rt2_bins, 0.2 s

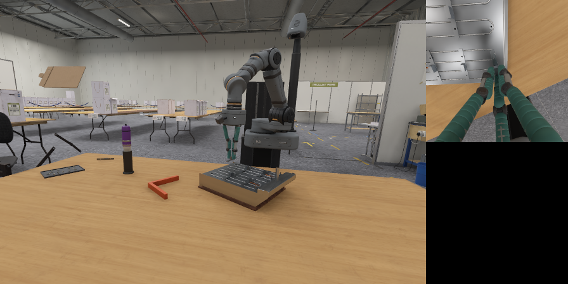R 442 -140 862, 0 0 -100, 16 -99 0, 10. Base. Camera 1294 -61 1086, -96 -19 -19, -20 98 2

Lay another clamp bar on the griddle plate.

0 130 131 128 128 128 106 255 128 128 128
